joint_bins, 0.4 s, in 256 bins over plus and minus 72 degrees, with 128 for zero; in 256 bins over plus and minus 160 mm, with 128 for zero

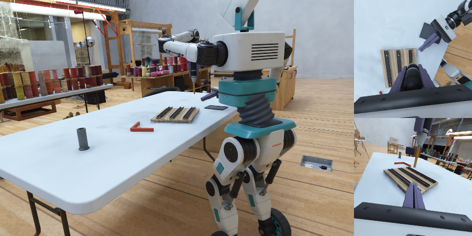R joints 38 33 -48 73 -54 64 -93, 498 -33 86, -1 97 -24, 100 2 5, 2. L joints 100 14 -82 77 -82 102 30, 491 40 255, -1 1 -100, -58 -82 0, 37. Torso joints 328. Base. Camera -877 878 409, 86 -44 -26, -47 -88 -5

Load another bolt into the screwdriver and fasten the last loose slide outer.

126 119 128 123 131 125 128 0 126 127 127 128 127 126 128 20 128 128 128 128
